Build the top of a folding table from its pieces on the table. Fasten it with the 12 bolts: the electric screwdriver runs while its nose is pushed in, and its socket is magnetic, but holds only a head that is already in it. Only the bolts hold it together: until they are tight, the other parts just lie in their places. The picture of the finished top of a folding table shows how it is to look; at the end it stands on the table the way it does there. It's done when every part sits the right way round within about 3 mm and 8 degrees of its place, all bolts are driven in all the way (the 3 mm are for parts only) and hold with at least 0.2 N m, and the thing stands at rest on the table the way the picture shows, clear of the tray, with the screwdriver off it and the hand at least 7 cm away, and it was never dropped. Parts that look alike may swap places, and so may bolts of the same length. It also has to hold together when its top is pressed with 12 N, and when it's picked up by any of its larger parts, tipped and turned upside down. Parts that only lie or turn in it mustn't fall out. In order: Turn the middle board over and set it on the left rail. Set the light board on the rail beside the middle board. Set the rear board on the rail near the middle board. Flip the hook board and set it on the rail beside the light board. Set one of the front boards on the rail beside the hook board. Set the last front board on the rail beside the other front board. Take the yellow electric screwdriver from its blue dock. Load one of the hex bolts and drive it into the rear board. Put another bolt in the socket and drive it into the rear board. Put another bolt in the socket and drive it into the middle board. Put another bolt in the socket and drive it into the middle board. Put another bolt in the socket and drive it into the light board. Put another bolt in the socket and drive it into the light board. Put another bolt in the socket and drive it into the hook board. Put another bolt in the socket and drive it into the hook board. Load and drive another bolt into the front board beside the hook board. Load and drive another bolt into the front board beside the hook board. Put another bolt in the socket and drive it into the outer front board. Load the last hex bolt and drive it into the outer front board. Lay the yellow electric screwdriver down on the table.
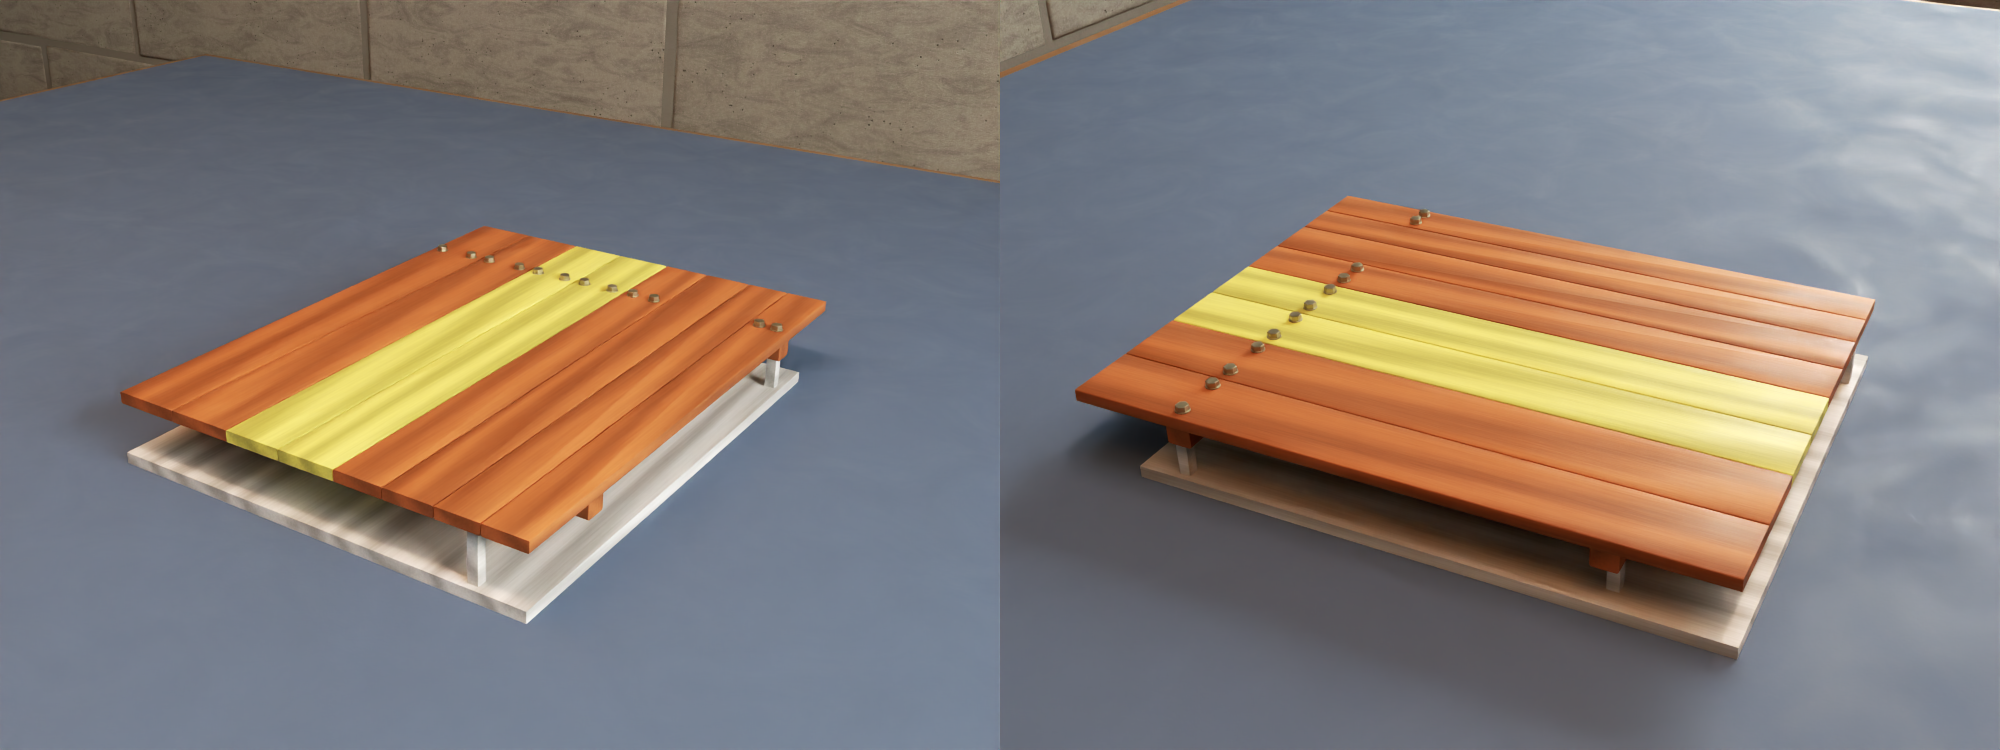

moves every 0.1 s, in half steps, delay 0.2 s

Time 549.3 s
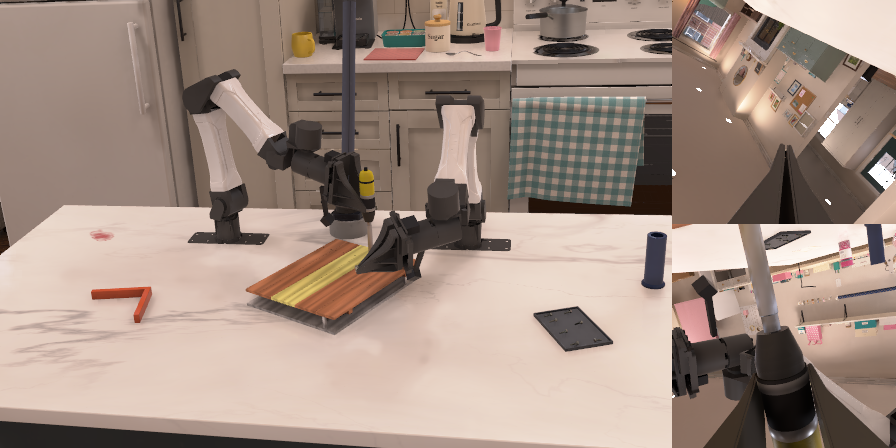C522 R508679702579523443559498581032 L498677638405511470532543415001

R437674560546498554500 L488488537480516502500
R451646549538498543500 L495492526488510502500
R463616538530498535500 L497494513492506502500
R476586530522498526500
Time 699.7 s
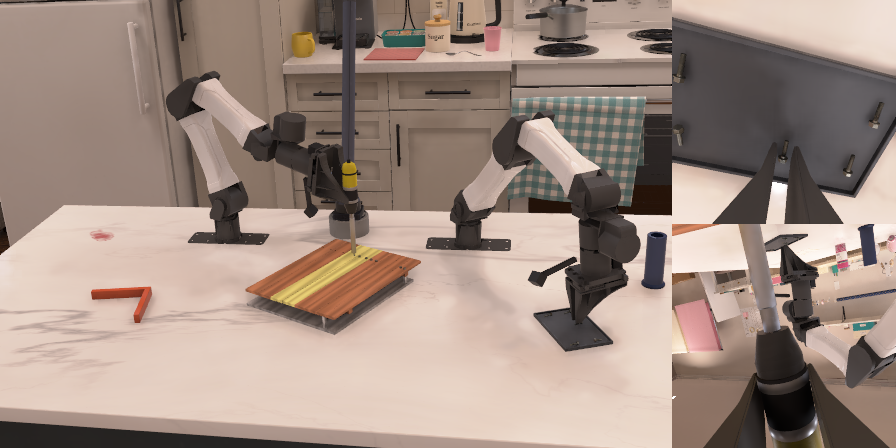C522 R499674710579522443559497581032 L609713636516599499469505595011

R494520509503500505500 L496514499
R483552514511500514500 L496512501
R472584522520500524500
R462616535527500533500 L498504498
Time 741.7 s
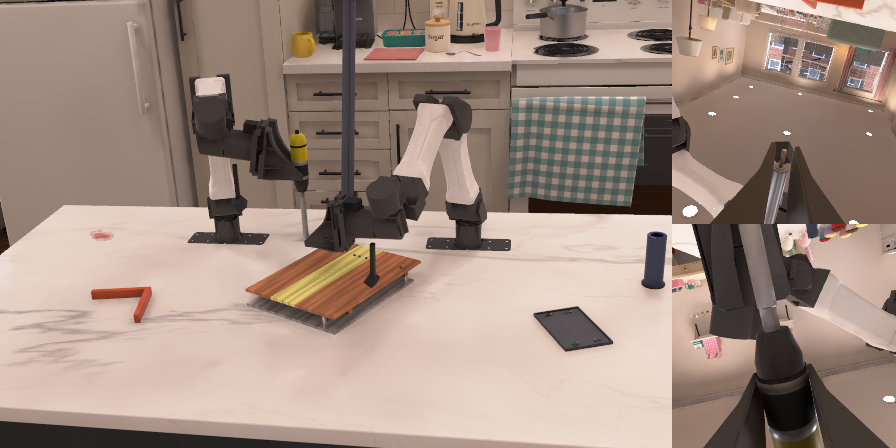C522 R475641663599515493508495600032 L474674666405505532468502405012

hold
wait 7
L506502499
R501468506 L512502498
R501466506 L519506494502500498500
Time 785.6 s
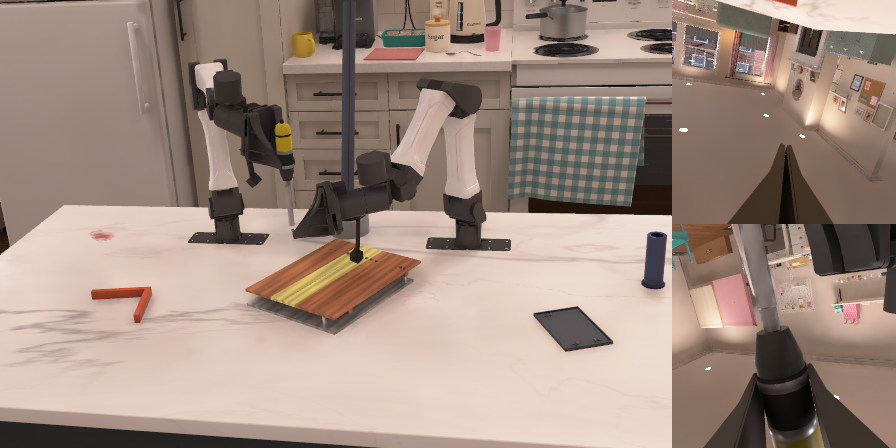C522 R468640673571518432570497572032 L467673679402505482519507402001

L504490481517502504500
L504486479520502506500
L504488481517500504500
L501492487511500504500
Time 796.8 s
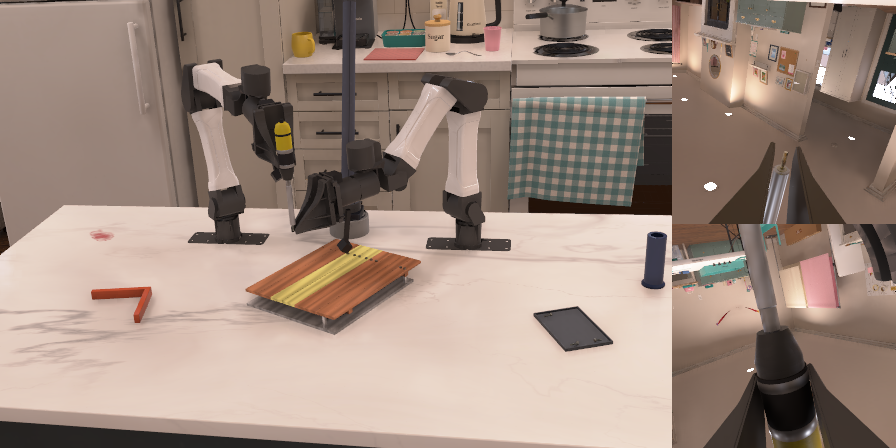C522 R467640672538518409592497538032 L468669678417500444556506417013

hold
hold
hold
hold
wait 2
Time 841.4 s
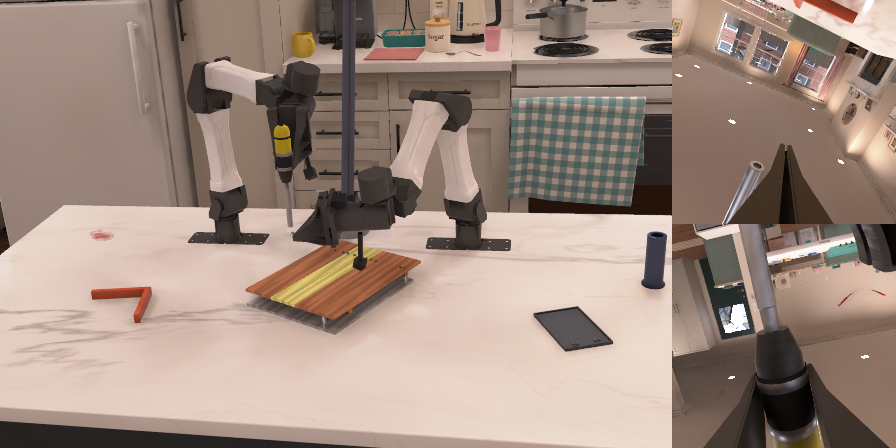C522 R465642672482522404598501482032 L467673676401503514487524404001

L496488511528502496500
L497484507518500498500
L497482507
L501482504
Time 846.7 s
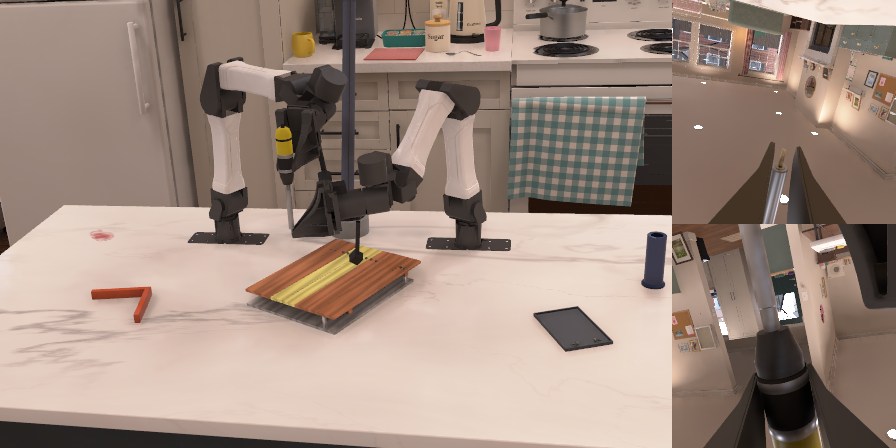C522 R465642671459521411591503458032 L467671678401503486514505401013

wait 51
L504500501
R492466500 L511502502
R492462500 L522504495500498498500
R494460499 L535508482499494496500
R494456499490504492500 L539510453496488493500
R494456499 L535516423497484486503
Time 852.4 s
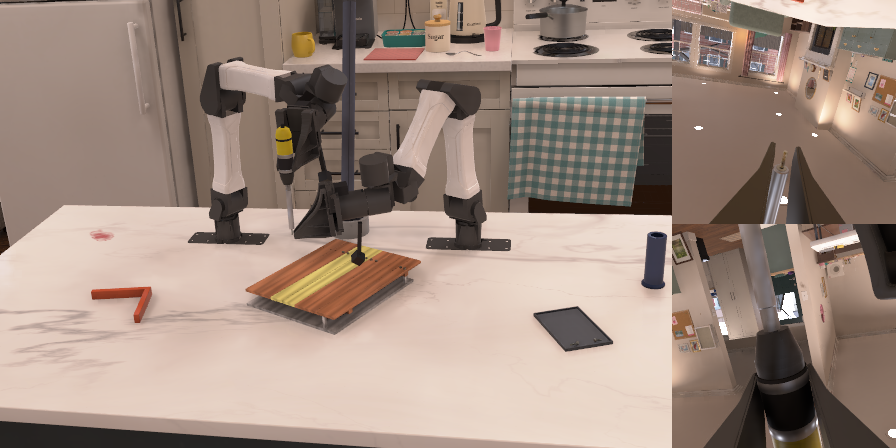C522 R464642671459521411591502458032 L469672677401504487514505401013

R500464502490500492500 L530518400496480482500
R507480505494494493500 L528520390498476480500
R514488509496490493500 L536524392499476478495
R521488514496488491500 L546528398499476478500
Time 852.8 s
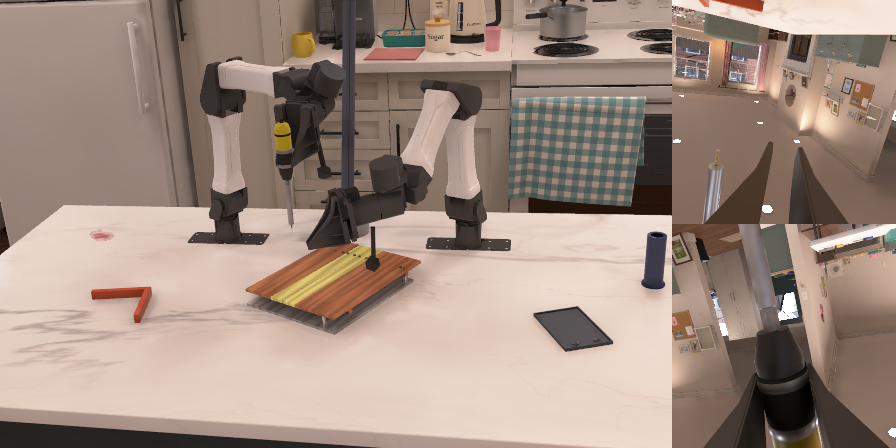C522 R465640672460522411591502459032 L476675664403511476524501403016

R522486518496486491500 L555530402499476478500
R523484520494486491500 L561532403501478477500
R521484520494486491500 L568530406503478477500
R523486520496486489500 L573528411503478475500
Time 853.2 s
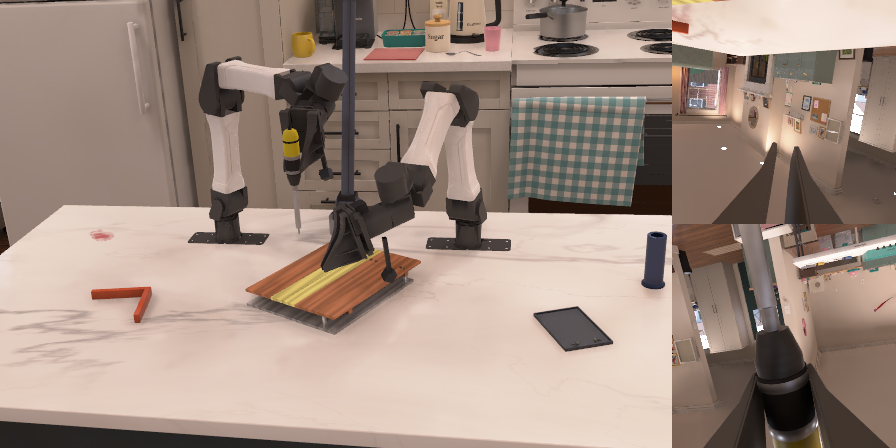C522 R469644674469527409595504469032 L484680644411524461539496408011

R523486520496486489500 L577528418505480474500
R525488521496484491500 L581530421505482474500
R525488521496484491500 L586530424507482474500
R523486520496486489500 L592528431507484474500
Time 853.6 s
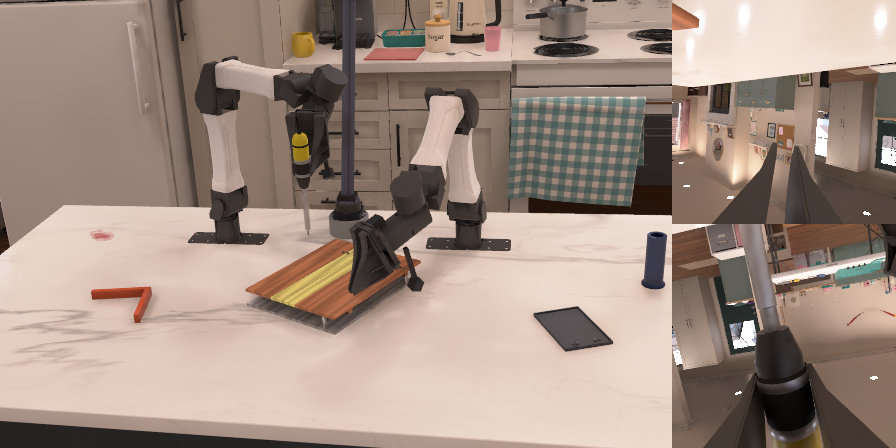C522 R474648679480531407598504480032 L498685627423539450550490414011

R522486518496486489500 L595528439509484474500
R523488520496486489500 L599530446509484476500
R523488520496486489500 L602534452511486475500
R523486522496484489500 L609536456513488475500
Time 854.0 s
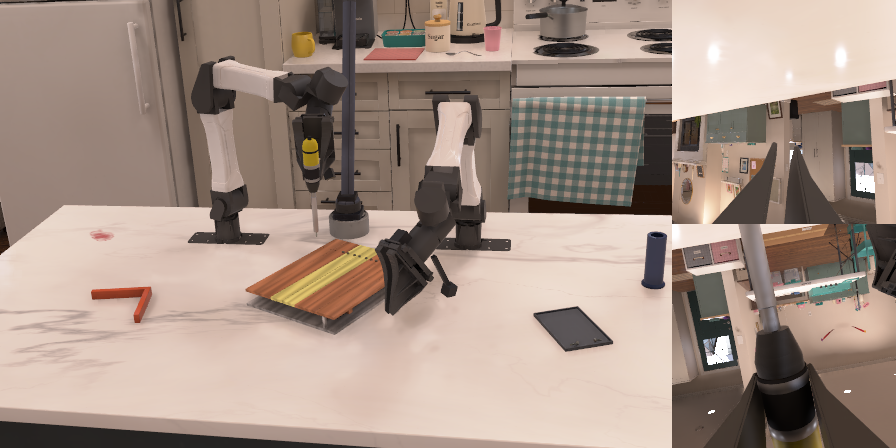C522 R478652684492536407600504493032 L516690613437553444557484420011

R523486522496484489500 L613534462513488475500
R523486522496484489500 L613534472515490476500
R523486524496486489500 L612532480515490476500
R526486525496486489500 L614534488517492476500
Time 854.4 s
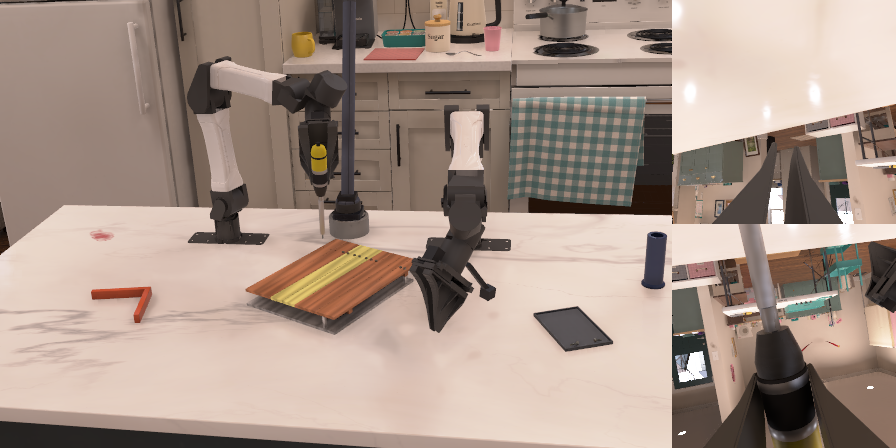C522 R482657689503540409600503505032 L536696604451567443561480423011

R526486525495484487500 L614530498518492478500
R525486523495484487500 L618528506520494479500
R523486522495484487500 L617524514521494481500
R523486522496484489500 L617524520523496481500
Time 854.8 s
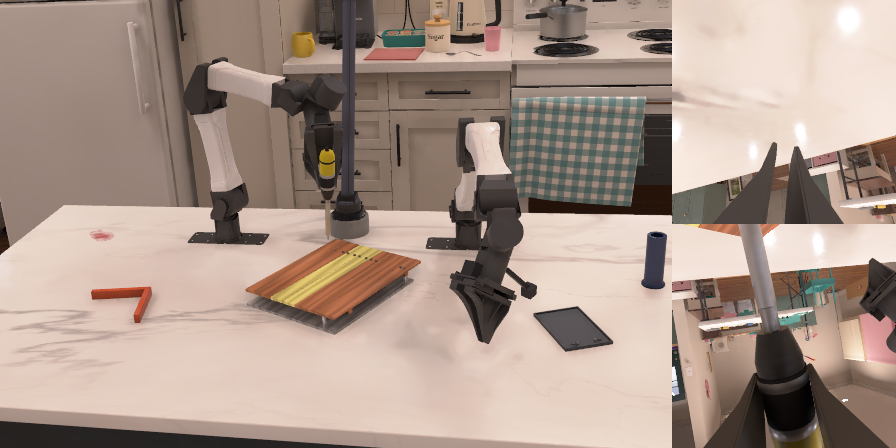C522 R486661696514545412599503517032 L558701602466579449562478425011

R523486524498484488500 L614526527523496483500
R524486526497484486500 L613530531525498484500
R525486521495488487500 L611528542526498486500
R522486516493490487500 L607522553526500488500
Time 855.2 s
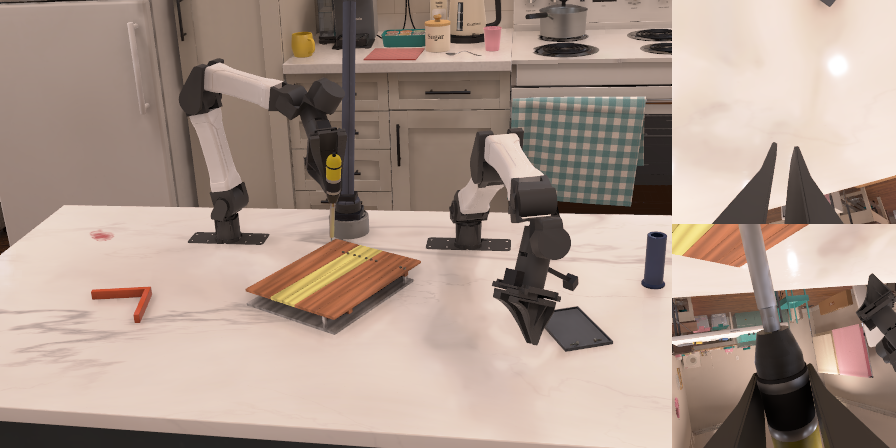C522 R488666702525549416596501529032 L581705605478589459562480424011

R522486506493494487500 L604518564529500490500
R518488498491498486500 L597514563527502490500
R515484495 L578516557523502493500
R513478493491500486500 L548516545520502498500
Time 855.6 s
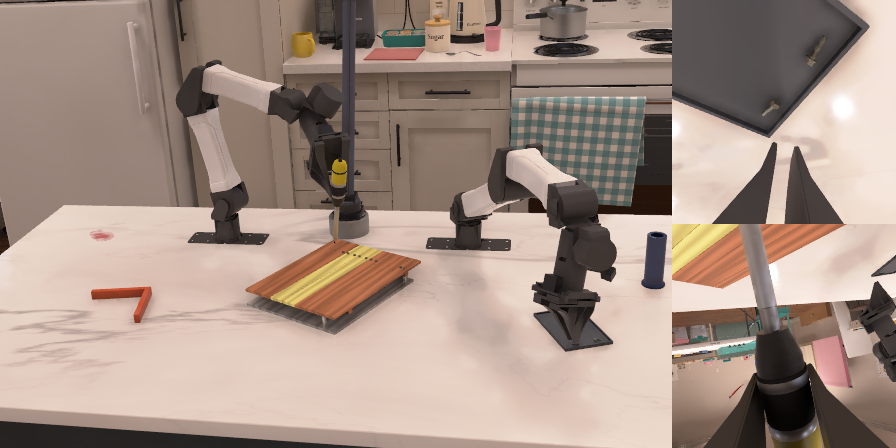C522 R491670707532551420593500537032 L602709614486595474561487422011

R512470489 L526510527512500499500
L514506516
hold
R512462491
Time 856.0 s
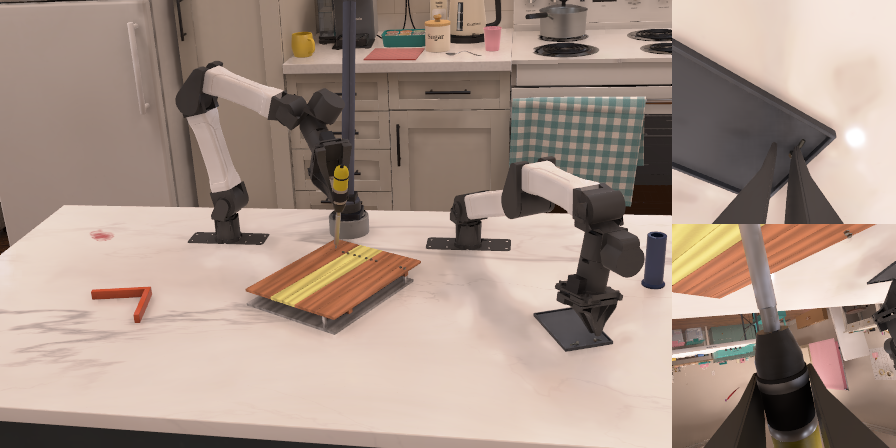C522 R491674708533552421593500538032 L614710621490598483560492420011

hold
hold
hold
hold
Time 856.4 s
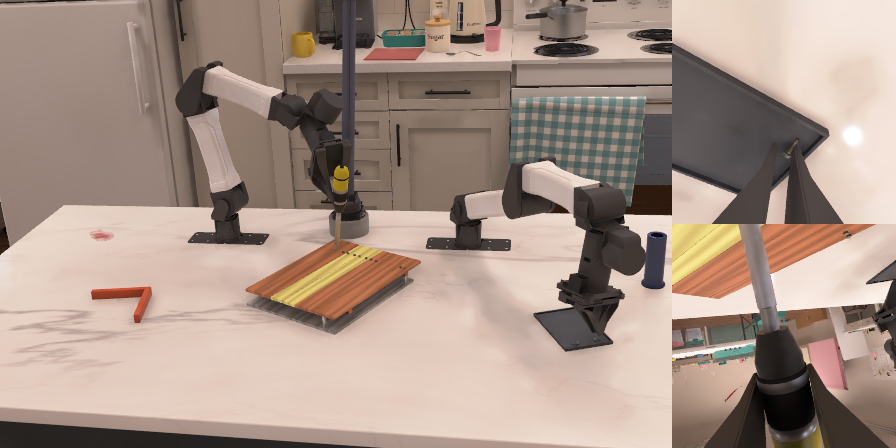C522 R491674708533551421592499538032 L614711622489598485560494420011

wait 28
R512464487
R509468484
R511472483491502488500
R511474483
R511472485
R510472488
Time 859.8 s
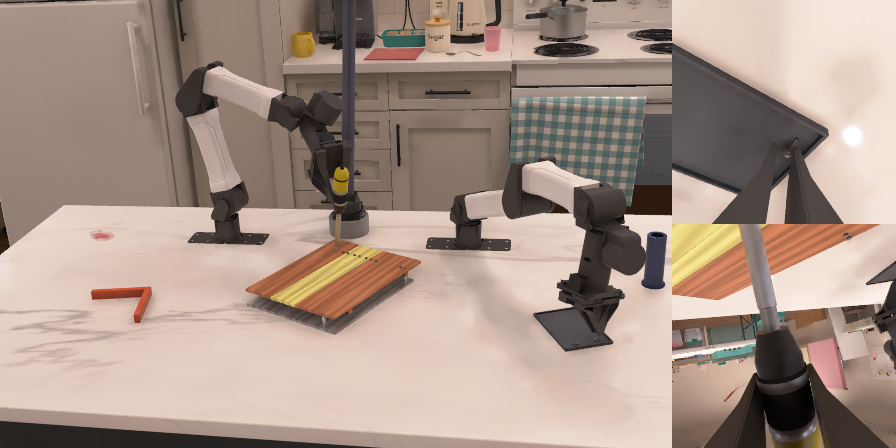C522 R491675707533552421593499538032 L614711622489598485560494420011

R508474490492502490500
R511478496492502491500
R512480498492502493500
R508480498
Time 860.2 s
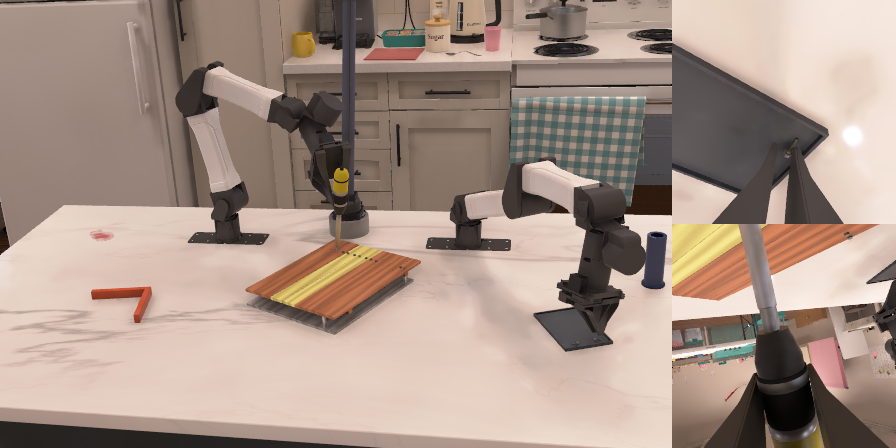C522 R491675707533551421593499538032 L614711622489598485560494420011

R503480497
R499480494
R496480493
R502478498
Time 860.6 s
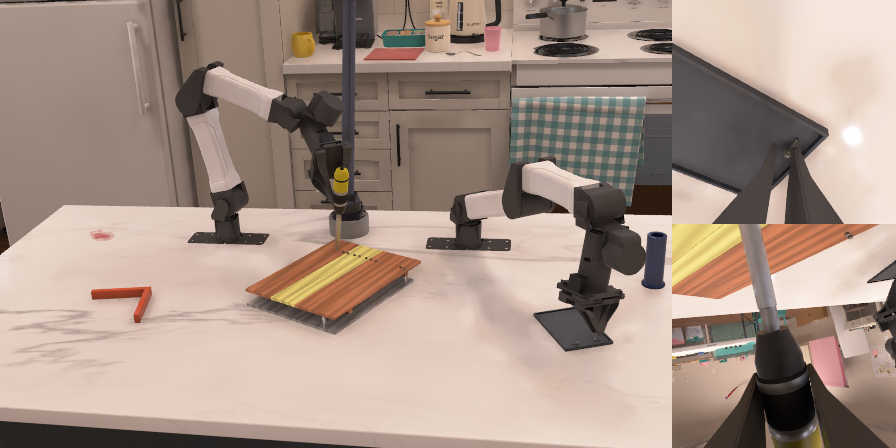C522 R491675708533550420593500538032 L614711622489598485560494420011

R506476499
hold
hold
hold
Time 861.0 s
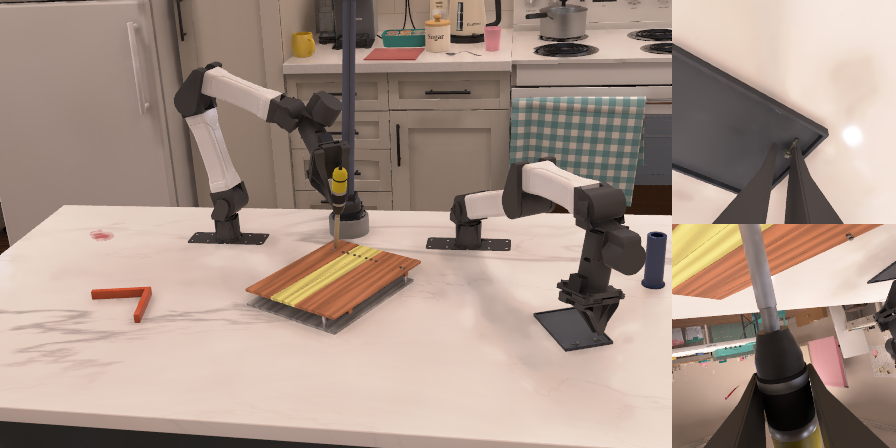C522 R490675708533551420593499538032 L614711622489598485560494420011

R507476494
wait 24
R511478494
R515478493496502493500
R515478493
hold
R507476492
R502474489
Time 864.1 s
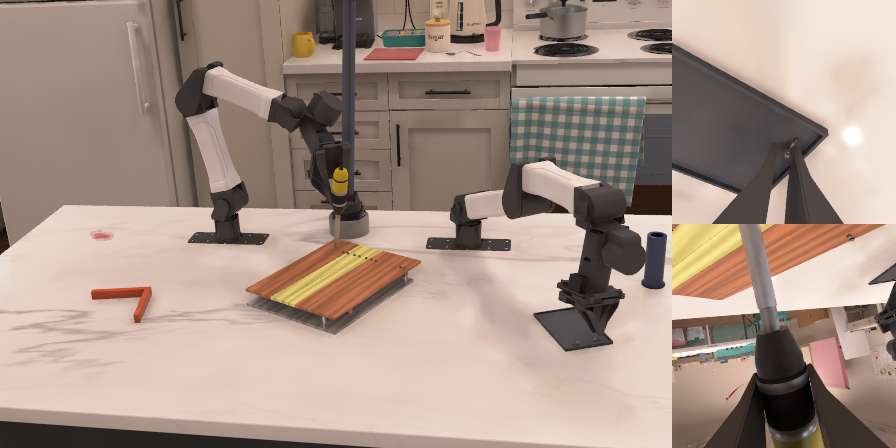C522 R491675708532551420593500538032 L614711622489598485560494420011

R502472502487502486500
R501468514478502484500
R498468521470502482500
R497468525468500482500
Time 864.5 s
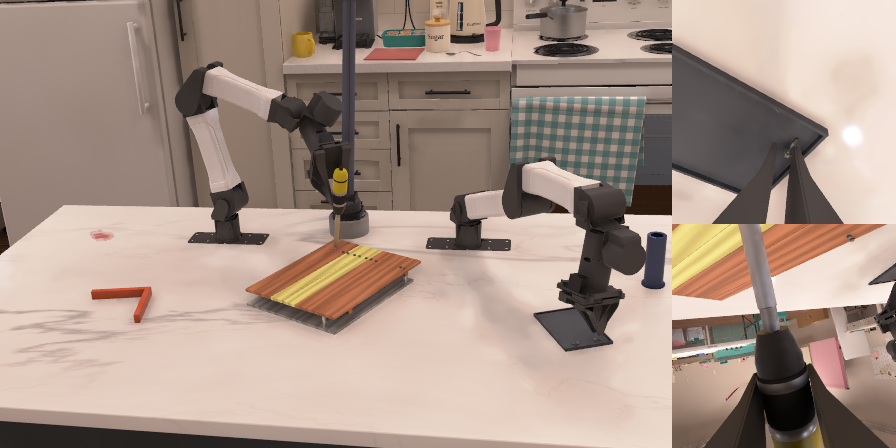C522 R490675708533550420593500538032 L614711622489598485560494420011

R496470528465500481500
R494472528467502480500
R494474522474502483500
R498476511483502487500
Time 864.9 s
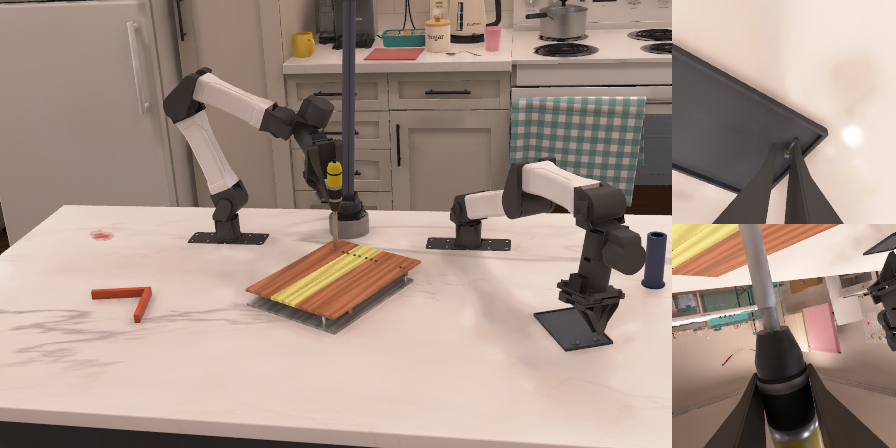C522 R489674714536533413592500538032 L614711622489598485560494420011

R501478504490500490500
hold
R502478500494502491500
hold
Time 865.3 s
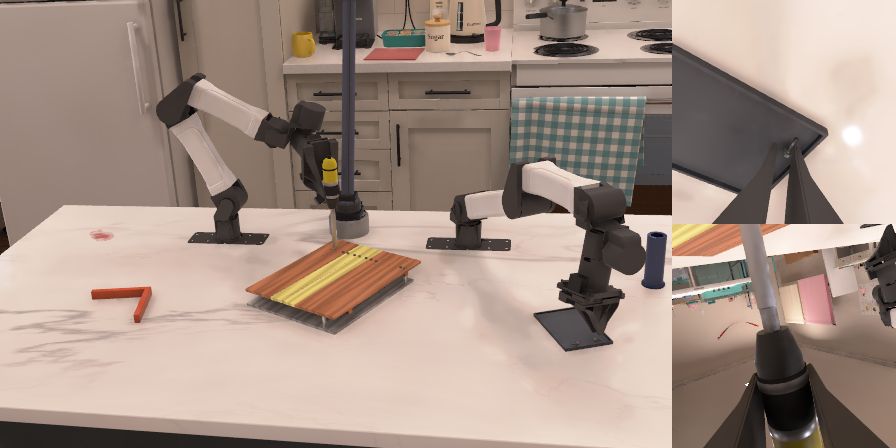C522 R487674717537523410592501538032 L614711622489598485560494420011

hold
hold
hold
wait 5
R504480499
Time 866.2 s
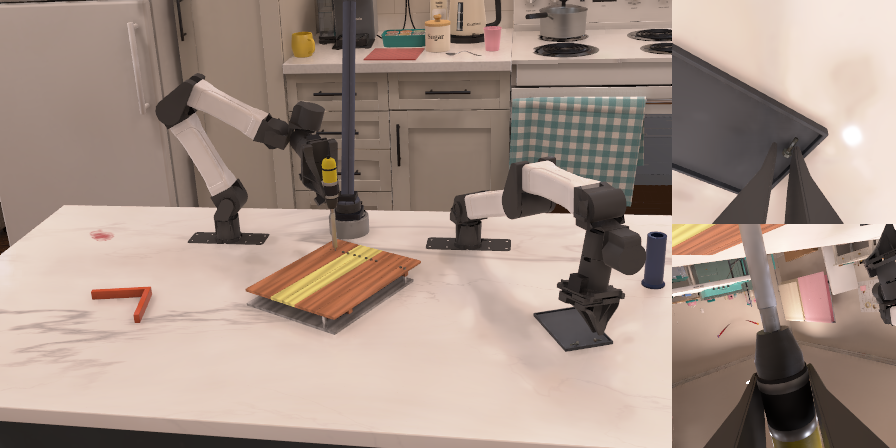C522 R487674717537522410593501538032 L614711622489598485560494420011

R502490500497500497500
R498508500501500504500
R493528504502498512500
R486548511507496521500
R477570517511494530500
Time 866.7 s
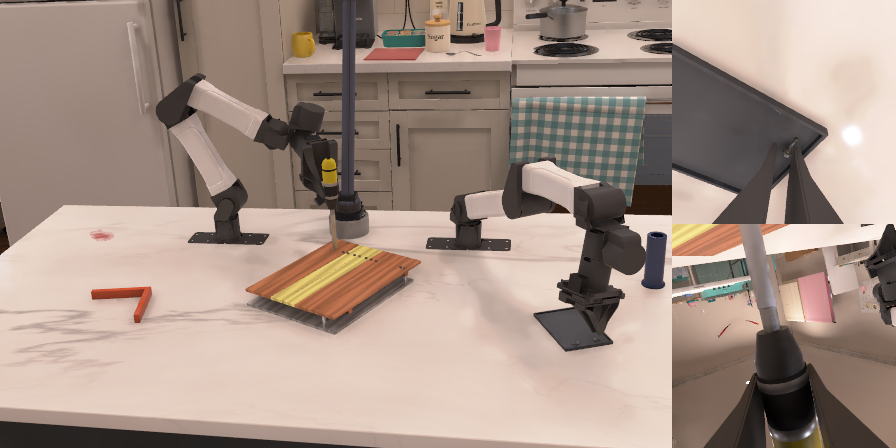C522 R487675717537522410593501538032 L614711622489598485560494420011

R465590520515494540500
R456610524516494548500
R447630530520492557500
R442638533524490562500
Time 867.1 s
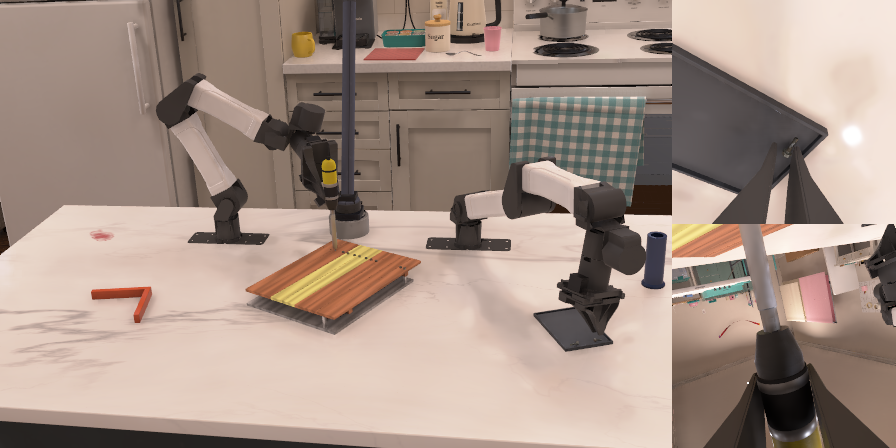C522 R487675717537522410592502538032 L614711622489598485560494420011

R442636533
hold
R444636534
R446636534
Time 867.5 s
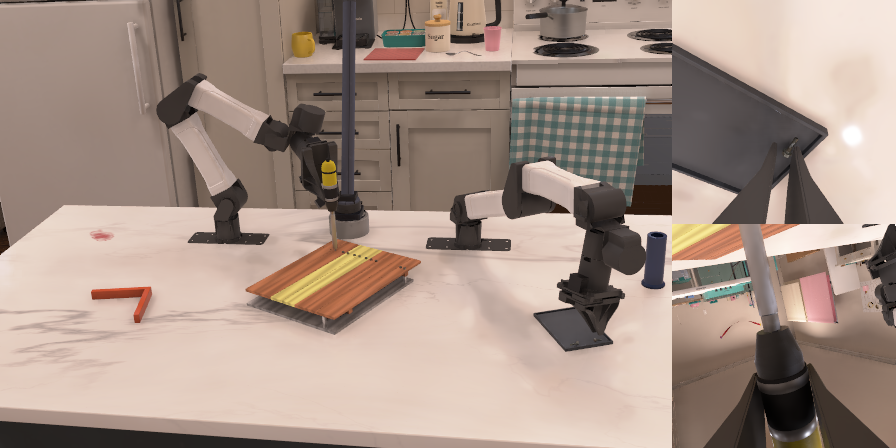C522 R487676717537522410593502538032 L614711622489598485560494420011

hold
hold
hold
hold
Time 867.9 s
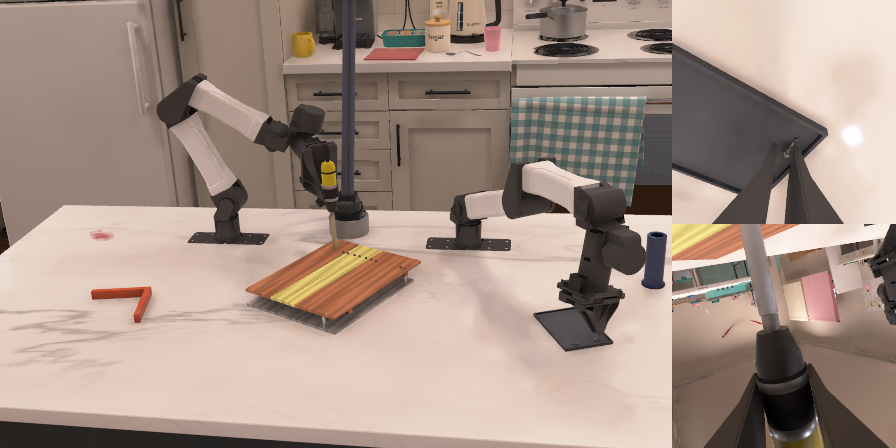C522 R487676717536522409593502537032 L614711622489598485560494420011

hold
hold
hold
R446636534
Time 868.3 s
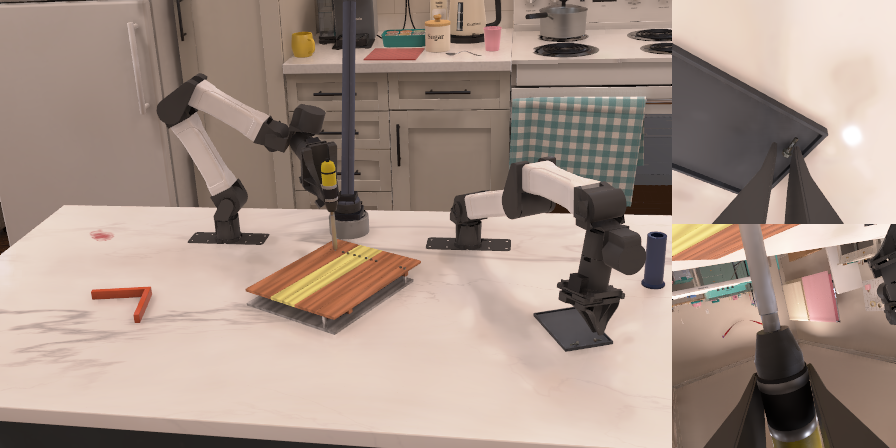C522 R487676717536522409593502537032 L614711622489598485560494420011

hold
hold
hold
hold
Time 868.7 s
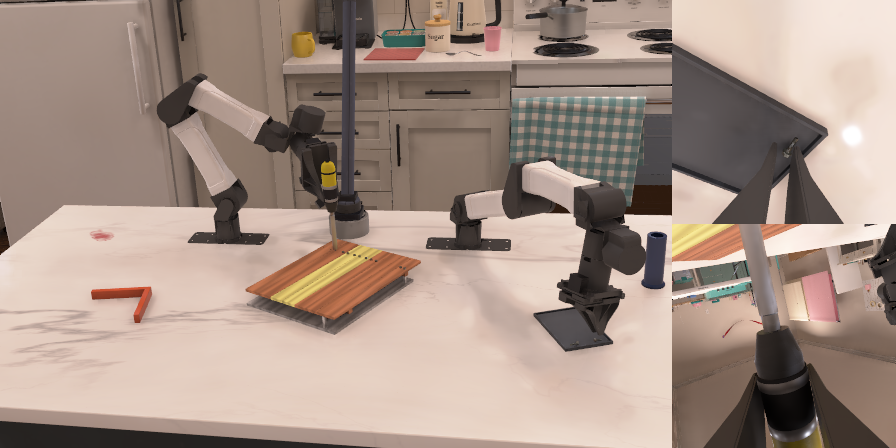C522 R487677717536522409593502537032 L614711622489598485560494420011

hold
hold
R448634534
hold
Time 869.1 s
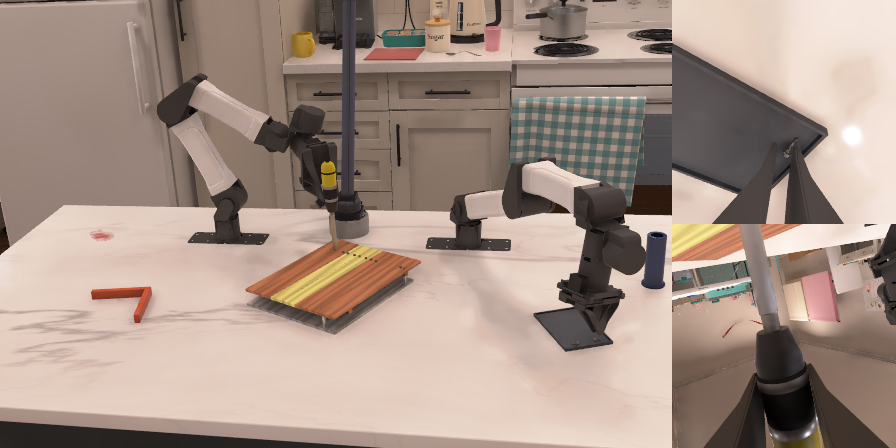C522 R487677717536522409593502537032 L614711622489598485560494420011

R446632534
hold
hold
hold
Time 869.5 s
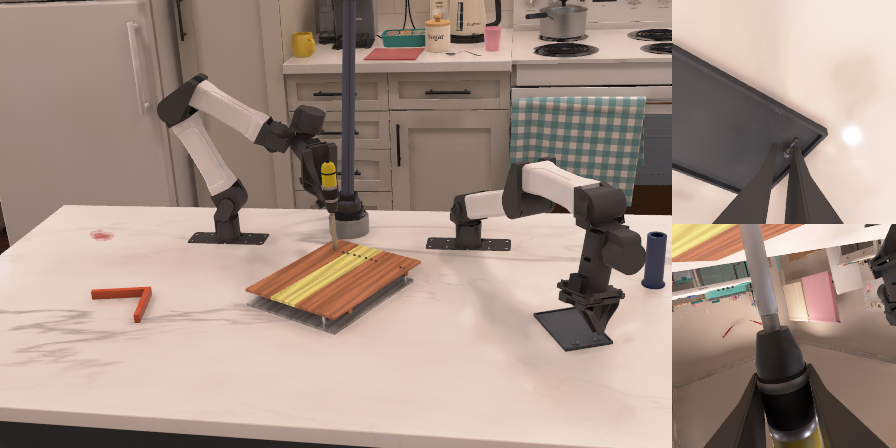C522 R487677717536522409593502537032 L614711622489598485560494420011

hold
hold
hold
hold
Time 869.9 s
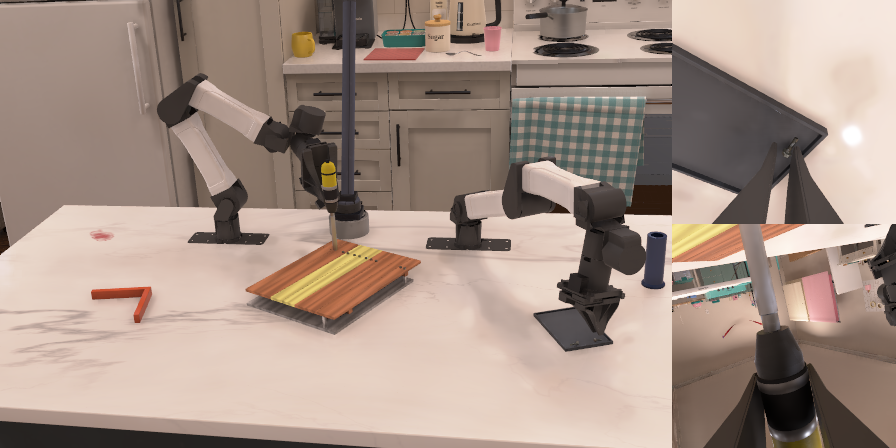C522 R487677717536522409593502537032 L614711622489598485560494420011

R448634534
hold
R446632534524488562500
hold
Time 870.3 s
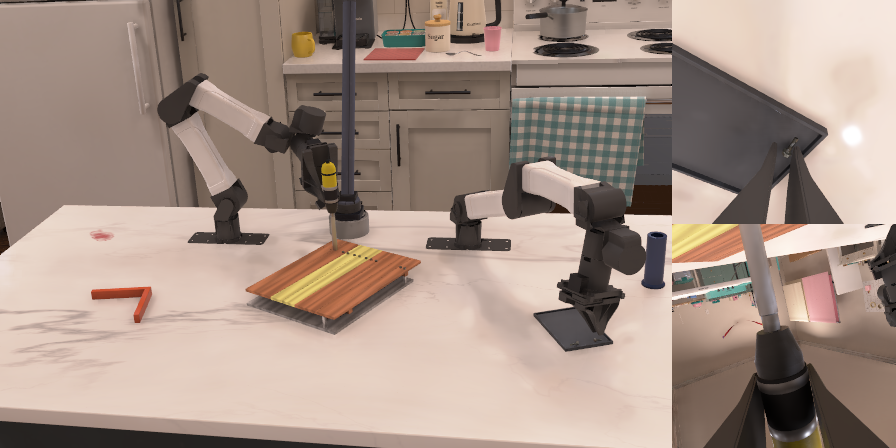C522 R487677717536522409593502537032 L614711622489598485560494420011

R444630534
hold
hold
hold
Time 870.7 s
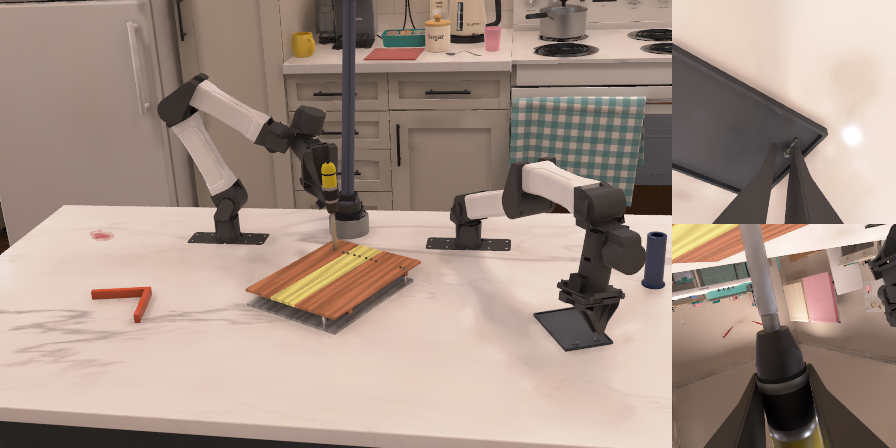C522 R487677717536522409593502537032 L614711622489598485560494420011

hold
hold
hold
R448628534523488559500
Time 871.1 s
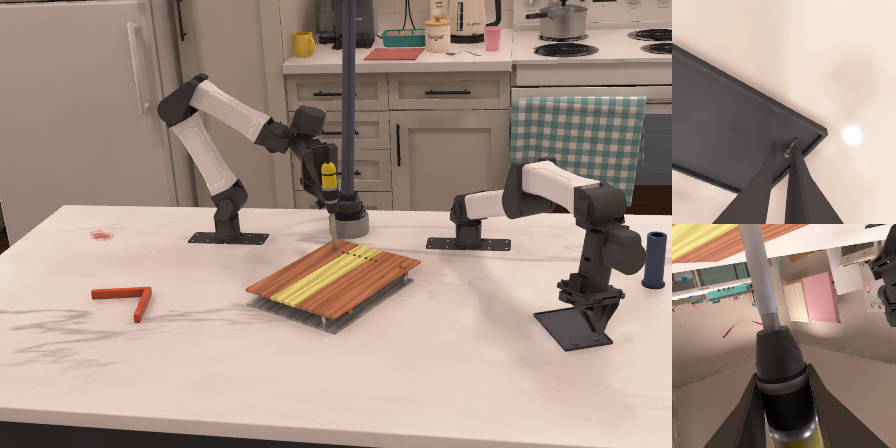C522 R487677717536522409593502537032 L614711622489598485560494420011

R455612528519490551500
R462592524515490544500
R470574521514492536500
R479558517510494529500
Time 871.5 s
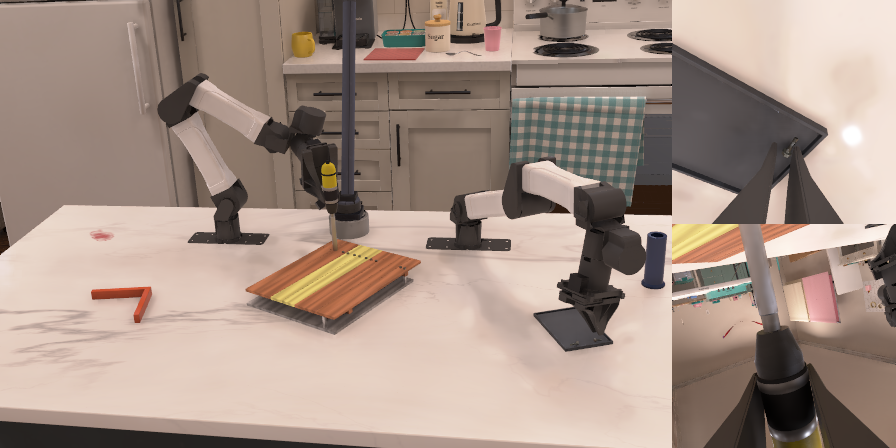C522 R487677717536522409593501537032 L614711622489598485560494420011

R490540512507494521500
R497524507503496514500
R503508505501496506500
R505498503500498500500
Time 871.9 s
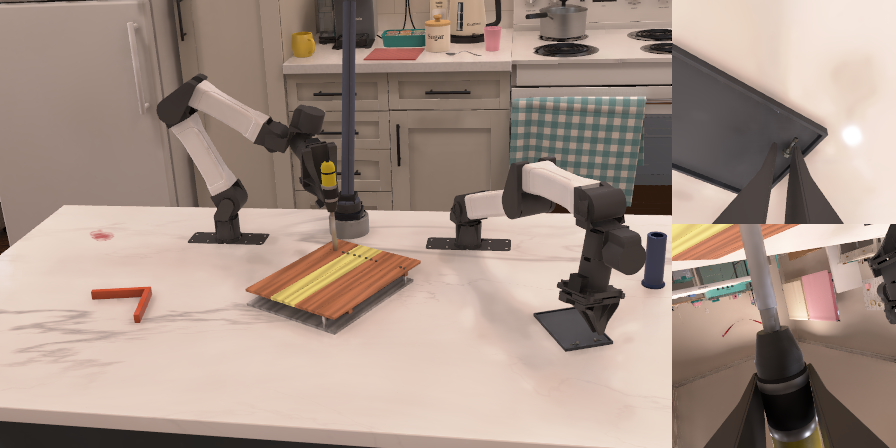C522 R487676717536521409593500536032 L614711622489598485560494420011

R504496501
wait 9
R505492497504500499500
R506490489508500500500
R511490483517500503500
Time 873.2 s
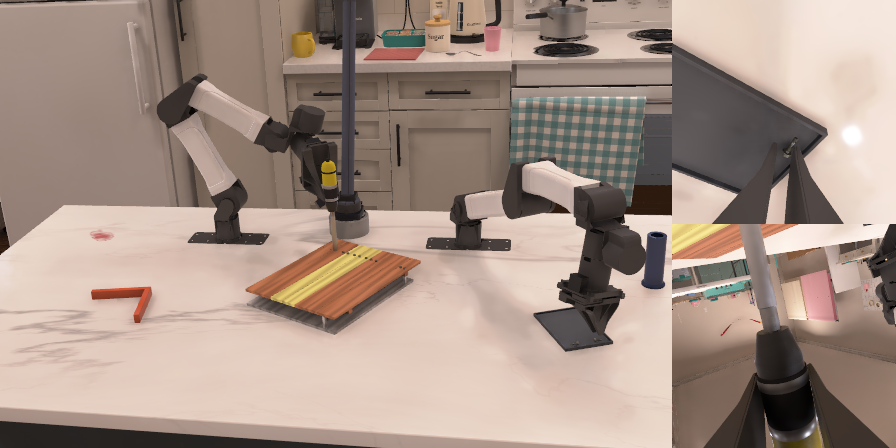C522 R487676717536521409593500537032 L614711622489598485560494420011

R513492475523500503500
R516492470529500504500
R517494466532500505500
R519492463529502504500
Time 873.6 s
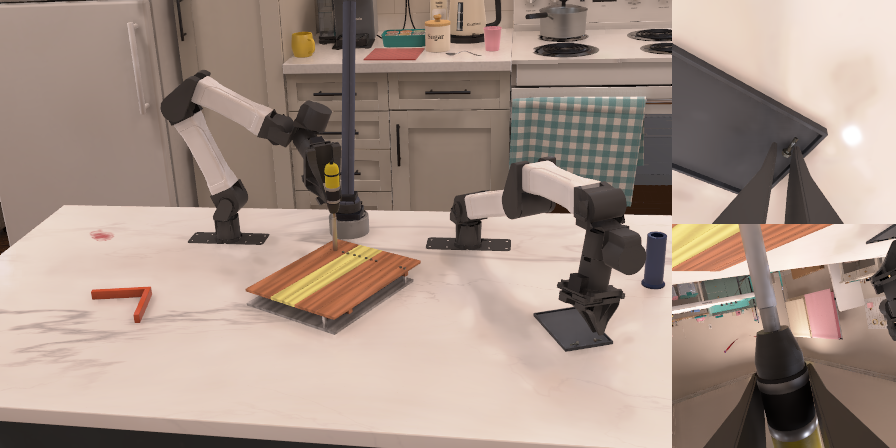C522 R488676714534532412593500536032 L614711622489598485560494420011

R519488463527502500500
R521484465524502499500
R523480464520500496500
R524468470508500490500
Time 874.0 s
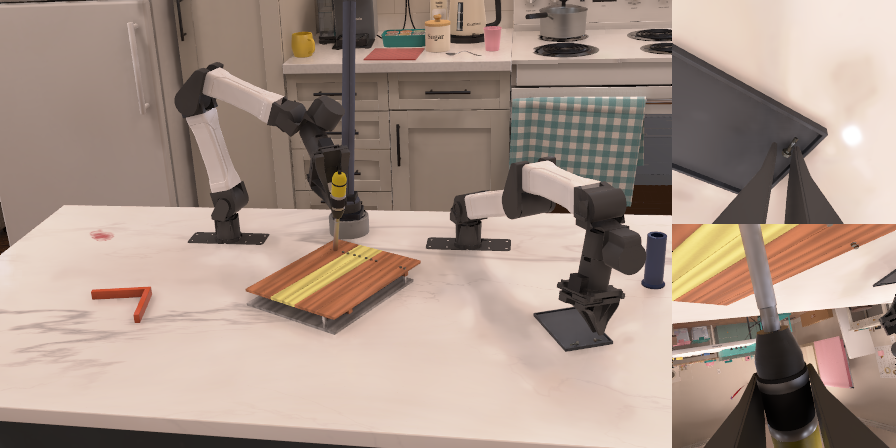C522 R490678708530553421594500535032 L614711622489598485560494420011

R524456477495502485500
R524450479488502482500
R522452477488502482500
R521456481488502484500
